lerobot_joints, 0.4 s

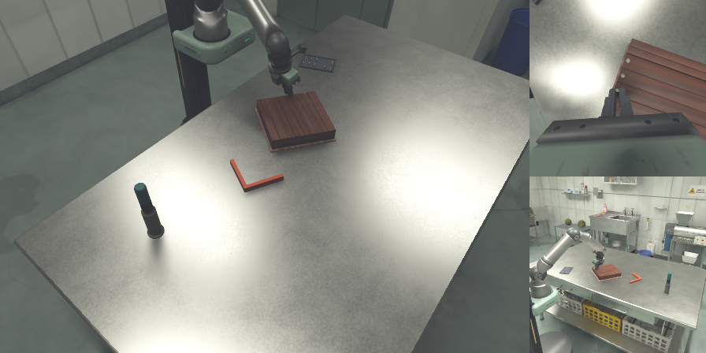R joints 39 40 26 93 1 53 -97, 569 -135 74, 4 30 -95, 98 -20 -2, 6. Torso joints 429. Base. Camera 1252 -1091 933, -42 51 -75, 77 64 0
{"j1.pos": 39.3, "j2.pos": 40.5, "j3.pos": 25.6, "j4.pos": 93.4, "j5.pos": 1.2, "j6.pos": 52.6, "j7.pos": -97.4, "grip.pos": 6, "t1.pos": 429.1, "forward.pos": 0.0, "left.pos": 0.0, "turn_left.pos": 0.0}

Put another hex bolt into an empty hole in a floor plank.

{"j1.pos": 39.2, "j2.pos": 41.1, "j3.pos": 25.5, "j4.pos": 93.6, "j5.pos": 1.0, "j6.pos": 51.8, "j7.pos": -97.5, "grip.pos": 6, "t1.pos": 429.2, "forward.pos": 0.0, "left.pos": 0.0, "turn_left.pos": 0.0}
